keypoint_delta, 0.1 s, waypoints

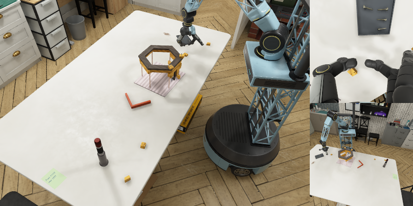R 256 1109 1661, 5 100 0, 97 -5 22, 19, tips 0 -23 157, 30 118 163, 0 19 159, -30 118 163. Base. Camera 1154, 0 73 68, 100 0 0

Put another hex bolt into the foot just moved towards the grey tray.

R504494533503500511495501482t500501501i500493505m500499500r500495504 B500500500
